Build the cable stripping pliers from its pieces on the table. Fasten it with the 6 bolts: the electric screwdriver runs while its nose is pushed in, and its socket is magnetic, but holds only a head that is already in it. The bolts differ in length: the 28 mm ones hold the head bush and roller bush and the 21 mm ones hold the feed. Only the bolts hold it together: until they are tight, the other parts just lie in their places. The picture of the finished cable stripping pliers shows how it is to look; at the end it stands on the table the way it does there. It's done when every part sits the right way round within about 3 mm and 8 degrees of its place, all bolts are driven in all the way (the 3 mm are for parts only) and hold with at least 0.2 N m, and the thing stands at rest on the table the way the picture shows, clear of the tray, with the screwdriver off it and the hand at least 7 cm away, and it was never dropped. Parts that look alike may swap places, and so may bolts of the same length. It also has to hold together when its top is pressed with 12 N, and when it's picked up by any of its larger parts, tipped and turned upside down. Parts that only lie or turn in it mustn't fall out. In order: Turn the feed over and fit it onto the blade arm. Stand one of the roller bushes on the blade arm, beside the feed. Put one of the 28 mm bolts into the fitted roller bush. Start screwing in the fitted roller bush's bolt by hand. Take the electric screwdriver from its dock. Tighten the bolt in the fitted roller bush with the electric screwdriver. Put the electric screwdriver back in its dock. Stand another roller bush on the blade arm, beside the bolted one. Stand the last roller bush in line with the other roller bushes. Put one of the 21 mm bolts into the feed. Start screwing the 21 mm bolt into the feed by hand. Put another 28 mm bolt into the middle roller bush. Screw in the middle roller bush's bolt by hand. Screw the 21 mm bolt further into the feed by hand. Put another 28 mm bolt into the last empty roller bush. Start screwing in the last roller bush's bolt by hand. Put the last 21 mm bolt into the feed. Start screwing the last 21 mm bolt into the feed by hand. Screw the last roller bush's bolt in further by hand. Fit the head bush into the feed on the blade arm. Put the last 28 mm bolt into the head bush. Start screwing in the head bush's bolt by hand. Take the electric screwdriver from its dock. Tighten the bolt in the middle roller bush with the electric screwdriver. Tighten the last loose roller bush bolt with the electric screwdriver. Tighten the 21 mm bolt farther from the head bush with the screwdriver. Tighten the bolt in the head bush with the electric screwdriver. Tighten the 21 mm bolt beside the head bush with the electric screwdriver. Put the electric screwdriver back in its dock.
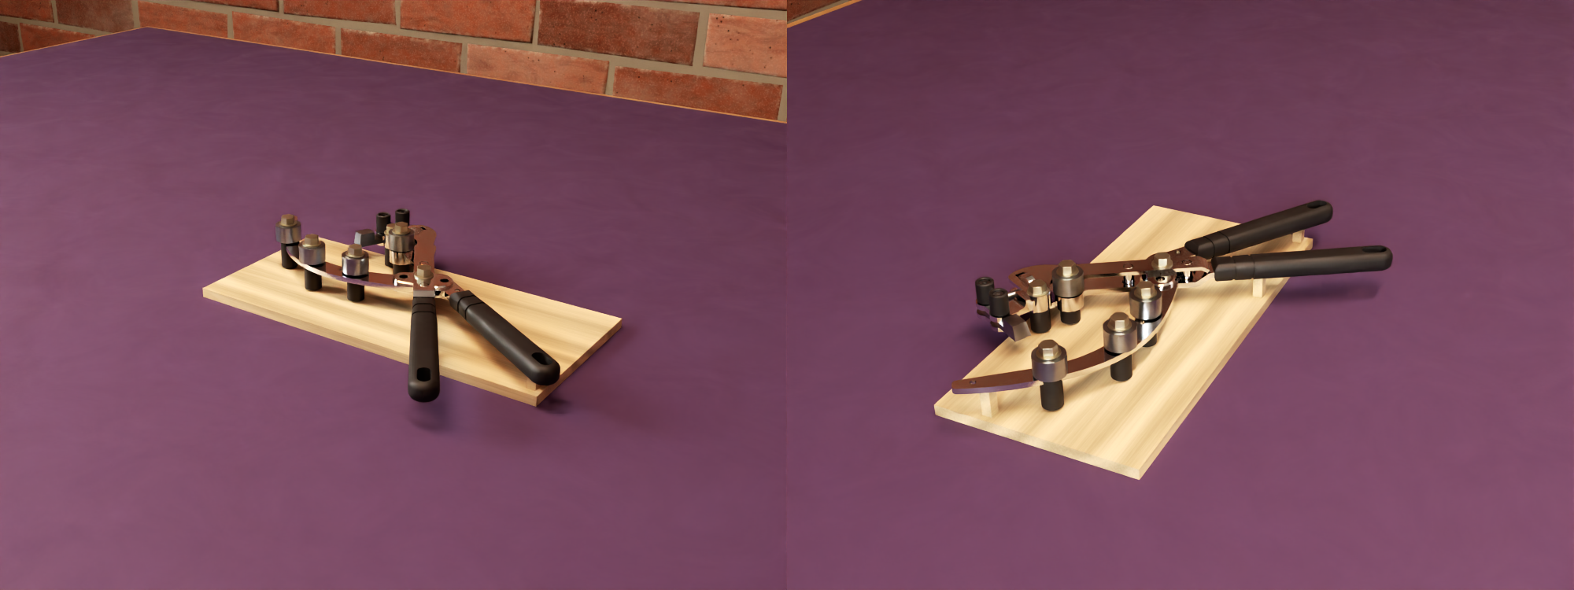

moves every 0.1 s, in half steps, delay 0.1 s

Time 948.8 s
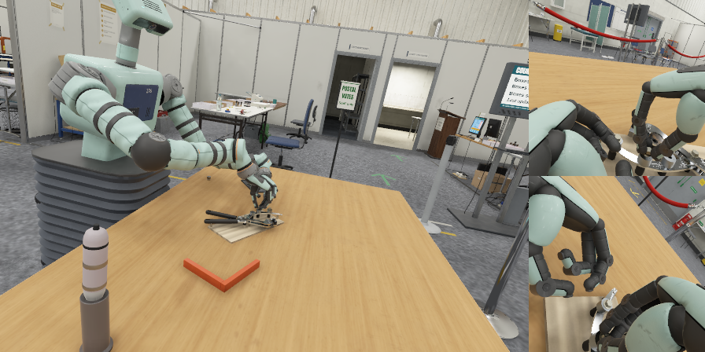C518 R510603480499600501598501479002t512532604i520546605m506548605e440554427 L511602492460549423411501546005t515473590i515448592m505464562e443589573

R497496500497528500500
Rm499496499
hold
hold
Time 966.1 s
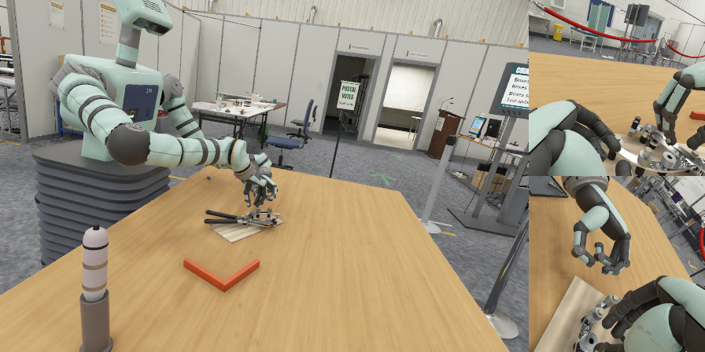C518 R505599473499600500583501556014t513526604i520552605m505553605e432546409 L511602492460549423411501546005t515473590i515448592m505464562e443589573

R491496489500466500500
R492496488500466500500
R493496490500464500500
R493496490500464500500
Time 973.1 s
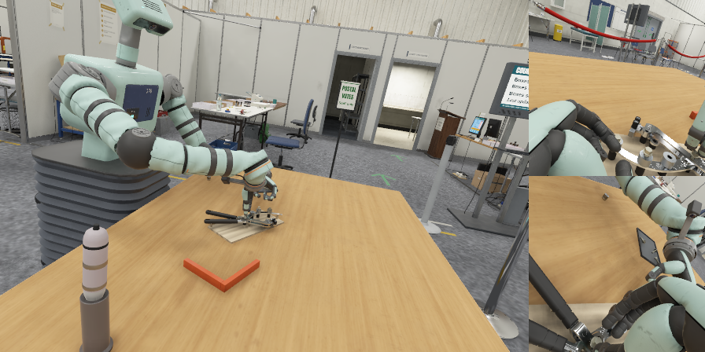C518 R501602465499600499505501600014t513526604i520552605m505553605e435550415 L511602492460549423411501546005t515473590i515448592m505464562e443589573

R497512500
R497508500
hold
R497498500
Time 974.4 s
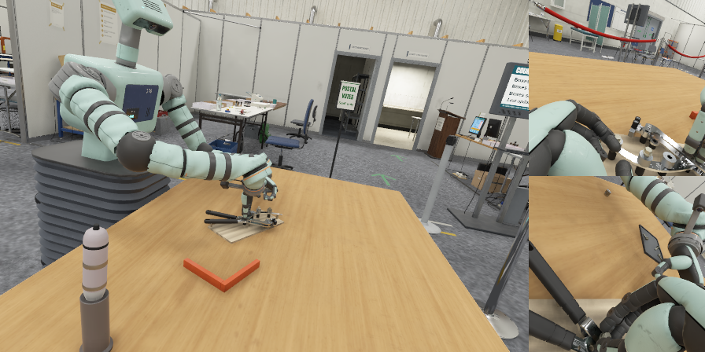C518 R501605465499600499511501599004t513531604i520548605m505547605e434551414 L511602492460549423411501546005t515473590i515448592m505464562e443589573

R497498500499566499500e470490459
R497498500500586500500
R494498500501592499500
R494498503501592499500
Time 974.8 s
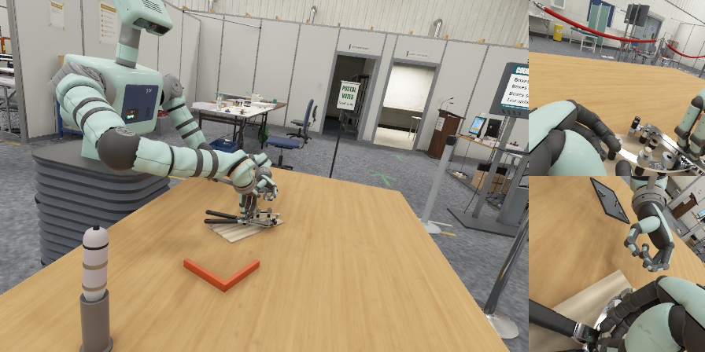C518 R500605464498600499565502576003t513531604i520548605m505547605e427547405 L511602492460549423411501546005t515473590i515448592m505464562e443589573

R497498503500594500500i500499500
R497498503500594500500
R497498503501596499500
R497500503499596499500m500499500
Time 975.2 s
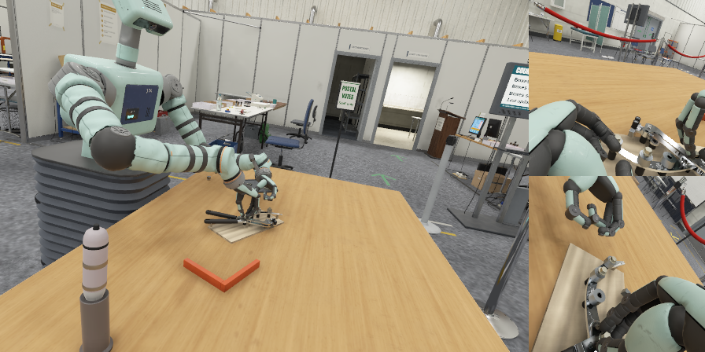C518 R500605464498600501599502514003t512532604i520548605m505547604e427550406 L511602492460549423411501546005t515473590i515448592m505464562e443589573

R497500503497596500500
R500498503499592499500
R500498503499574499500
R497498503497554500500t501502499
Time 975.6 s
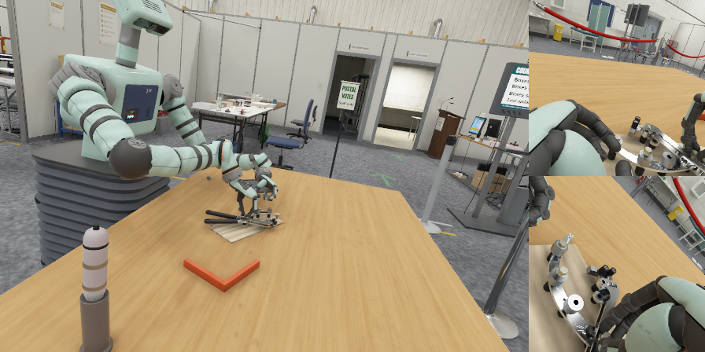C518 R499605464499600502587502450003t512531604i520548605m505546605e432557417 L511602492460549423411501546005t515473590i515448592m505464562e443589573

R497498503497530500500
R499498501
hold
hold
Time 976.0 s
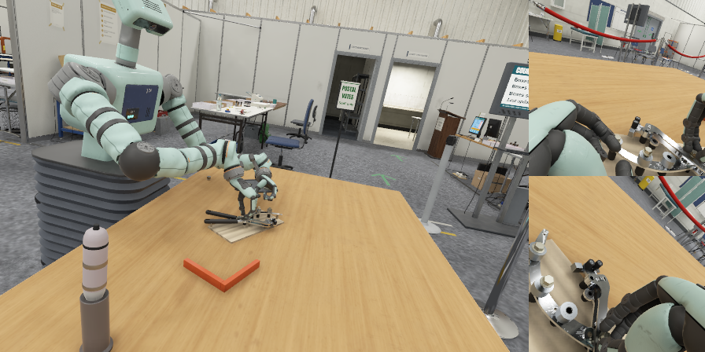C518 R499605464500600501579501439003t512532603i520548605m505546605e434558420 L511602492460549423411501546005t515473590i515448592m505464562e443589573

Rt501502500
hold
Rt500501500
Rt500500499i500501500m500501500
Rt500499500
Rt500498500i500502500m500502500
Rt500497500i500503500m500503500
Ri500502500
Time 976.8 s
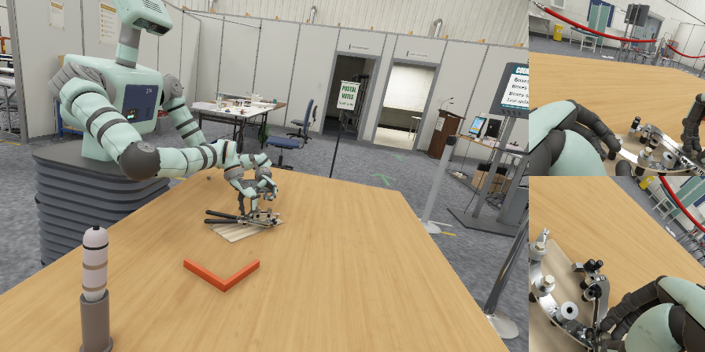C518 R499605464500600501579501439007t512530604i520550605m505548604e434558420 L511602492460549423411501546005t515473590i515448592m505464562e443589573

Rt501500500
Rt501500500i500502500m500503500
R497498500500486500500t501499501m500503501
R497498500500466500500t500498501i500501500
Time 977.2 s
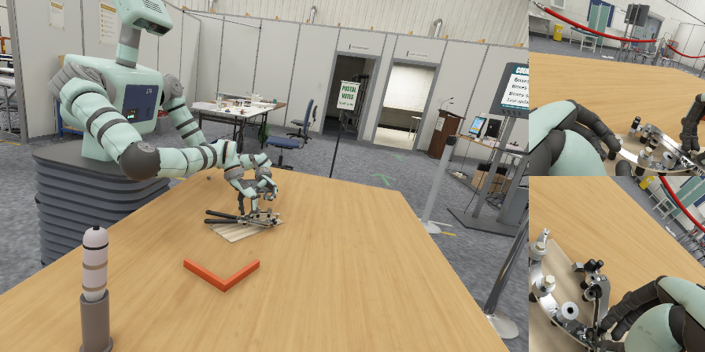C518 R499605464499600501582501443010t513529604i520552605m505551605e434558419 L511602492460549423411501546005t515473590i515448592m505464562e443589573

R497498497500442500500
R497498497501420501500
R499496499501408501500
R499494501501404499500
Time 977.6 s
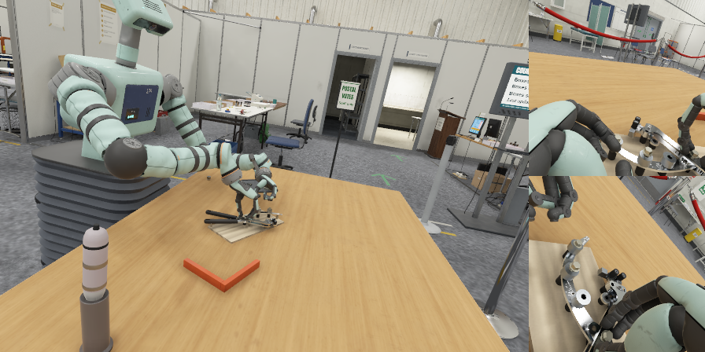C518 R499605464498600500599502486013t512527604i520552605m505552605e429555412 L511602492460549423411501546005t515473590i515448592m505464562e443589573

R500494500501404499500
R499496499501406501500
R499496499503406500500
R503494500503406500500
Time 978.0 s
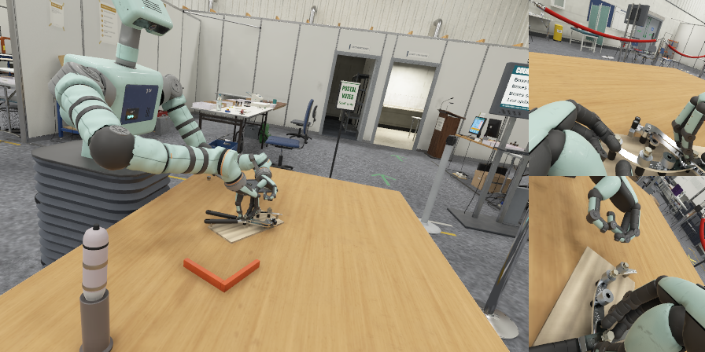C518 R500605464498600499578502563013t512527604i520552605m505552605e427547404 L511602492460549423411501546005t515473590i515448592m505464562e443589573

R503494500503406500500
R500494503503406500500
R499494504503420500500
R499494504501440501500
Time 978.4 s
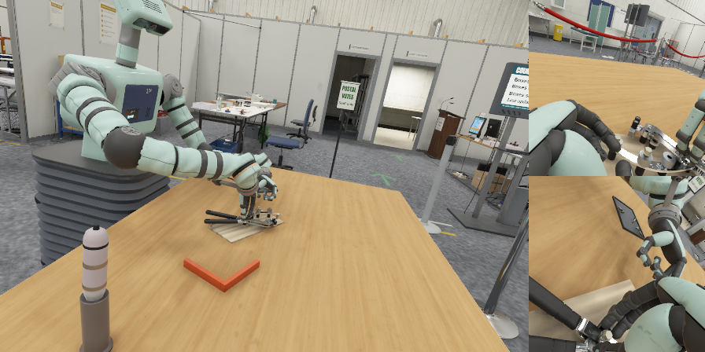C518 R501605465500600499521501598013t512527604i520552605m505552605e432549411 L511602492460549423411501546005t515473590i515448592m505464562e443589573

R499496501500464500500
R497496500500486500500
hold
Rt500501500i500499500m500499500
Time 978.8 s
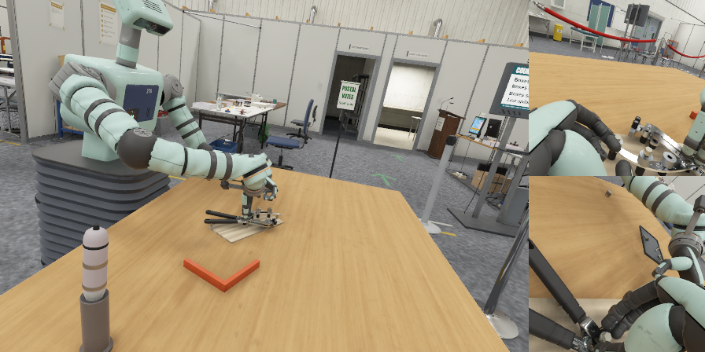C518 R501605465499600500504500600013t512527604i520552605m505552605e435549415 L511602492460549423411501546005t515473590i515448592m505464562e443589573

Rt500505500i500495500m500495500
Rt500502500i500499500m500499500
Rt501505499i500498499m500498499
Rt501505499i500498499m500498499
hold
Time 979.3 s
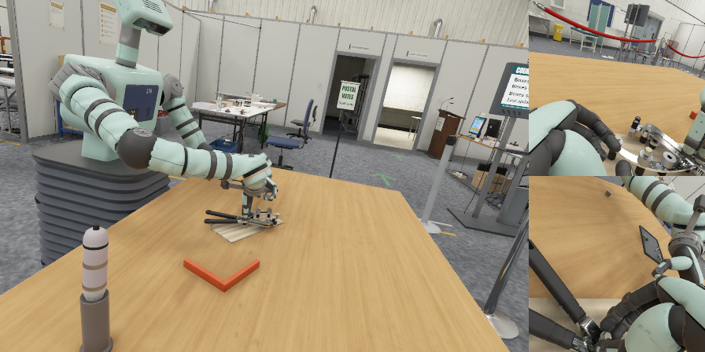C518 R501605465499600499505501600006t513530604i520549605m505549605e435549415 L511602492460549423411501546005t515473590i515448592m505464562e443589573

Rt500503499
hold
hold
R497498503500514500500
R497498503500534500500
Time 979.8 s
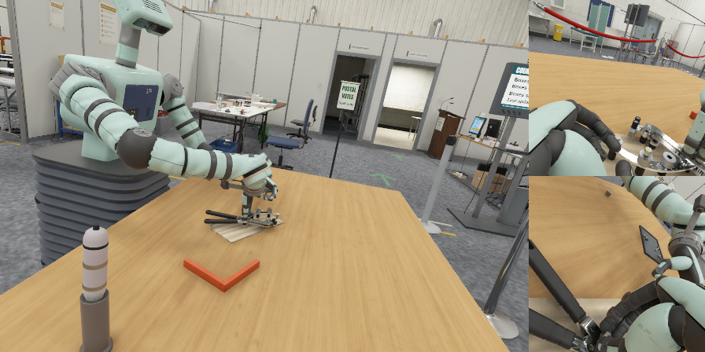C518 R501605465499600499506501600003t513532604i520548605m505548605e434549414 L511602492460549423411501546005t515473590i515448592m505464562e443589573

R497496500499558499500
R497498500497582500500
R497498500500592500500
R497498500501592499500
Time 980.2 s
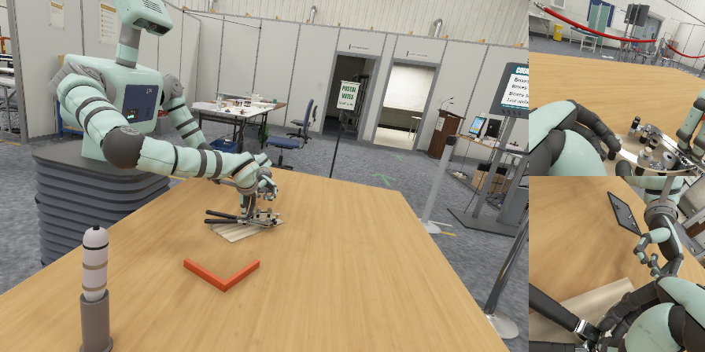C518 R501605464498600498554503584003t512532604i520548605m505548605e428546405 L511602492460549423411501546005t515473590i515448592m505464562e443589573

R496498502500594500500
R497498503500594500500
R499498504500594497500
R497498503499596499500
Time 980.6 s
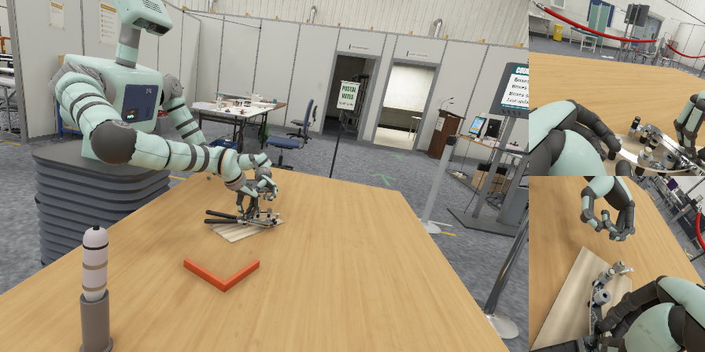C518 R500605464497600500596502528003t512532604i520548605m505548605e428547405 L511602492460549423411501546005t515473590i515448592m505464562e443589573

R499498501499596499500
R500498503499594499500
R500498503497580500500
R499498501496560502500
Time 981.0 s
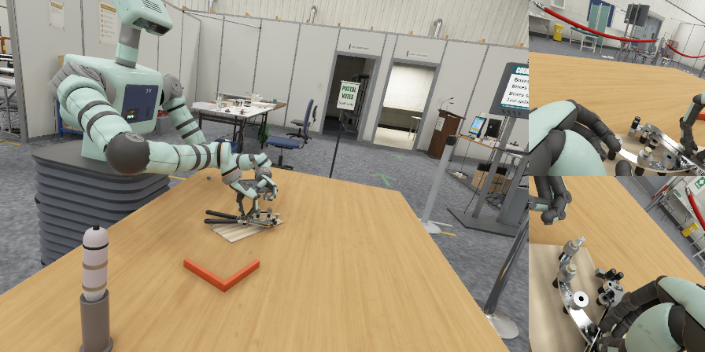C518 R499605464499600503594502465003t512532604i520548605m505548605e432553413 L511602492460549423411501546005t515473590i515448592m505464562e443589573

R499498501497536500500
R499498501497514500500
hold
hold
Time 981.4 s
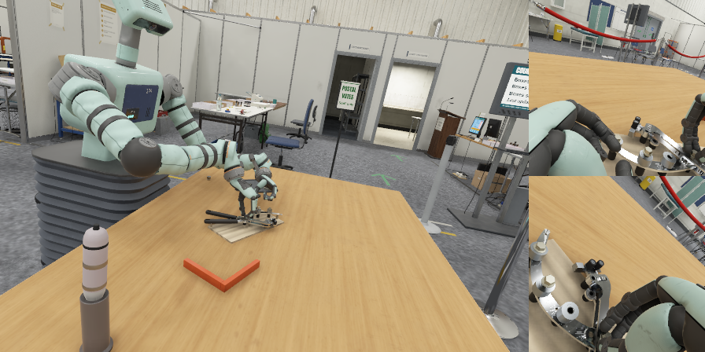C518 R499605464499600502579501439003t512532604i520548605m505548605e435556419 L511602492460549423411501546005t515473590i515448592m505464562e443589573

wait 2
Rt500501500
Rt500499500i500501500m500501500
Rt500498500i500502500m500502500
Rt500497500i500503500m500503500
Rt500498500i500502500
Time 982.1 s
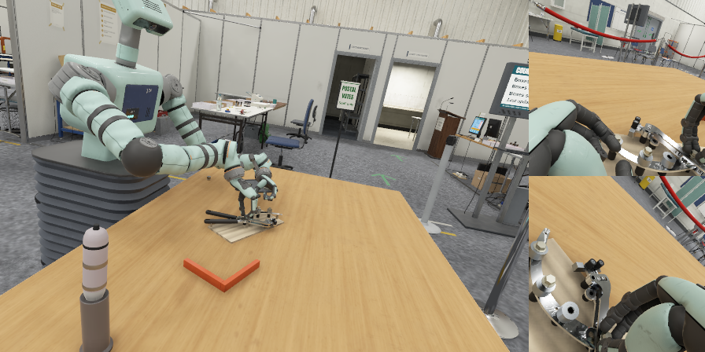C518 R499605464499600501579501439006t512531604i520549605m505549604e435556420 L511602492460549423411501546005t515473590i515448592m505464562e443589573

R497496500500494500500
R497496500500476500500t501499500i500501500
R497496500500454500500t501498501m500501501e485482467
R497496497500430500500i500501501
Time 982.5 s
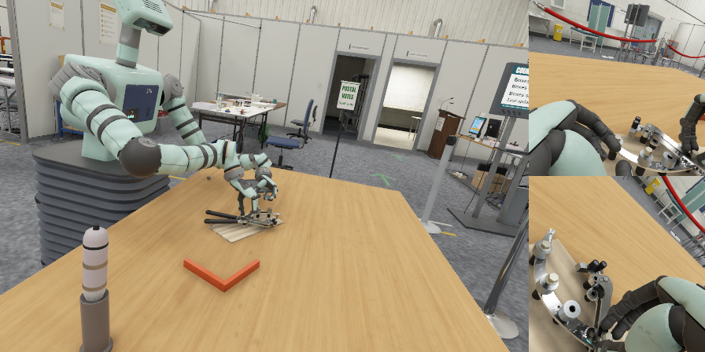C518 R499605464499600501587502450009t512529604i520551605m505551605e433554416 L511602492460549423411501546005t515473590i515448592m505464562e443589573

R497496497500412500500i500501501
R499498499503406500500t500499500
R497498500503406500500
R496496499501404501500
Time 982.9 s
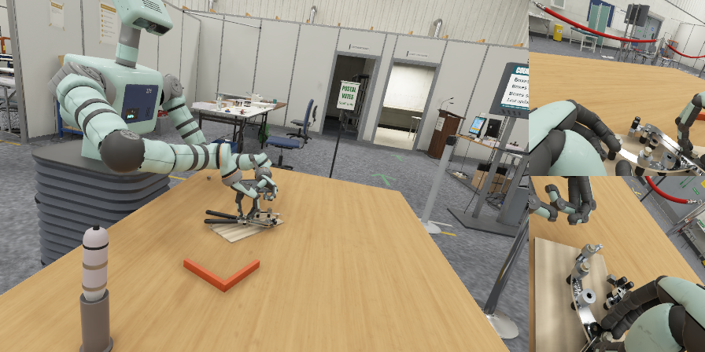C518 R500605464498600500599502513012t512527605i520552606m505552605e427548406 L511602492460549423411501546005t515473590i515448592m505464562e443589573

R499494499501404501500
R501494499503406500500
R501494499503406500500
R501494501503404500500
